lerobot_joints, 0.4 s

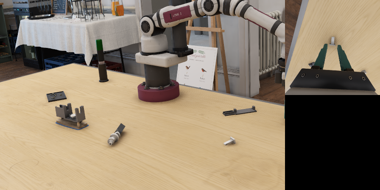R joints -94 70 46 -22 78 134, -33 551 32, 1 -2 -100, 89 46 0, 34. Camera 1064 1154 505, -62 -73 -30, -74 66 -9
{"j1.pos": -93.7, "j2.pos": 69.5, "j3.pos": 45.5, "j4.pos": -22.4, "j5.pos": 78.2, "j6.pos": 134.4, "grip.pos": 43}

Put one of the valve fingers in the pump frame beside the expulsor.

{"j1.pos": -93.9, "j2.pos": 70.1, "j3.pos": 45.9, "j4.pos": -22.6, "j5.pos": 77.0, "j6.pos": 135.4, "grip.pos": 43}
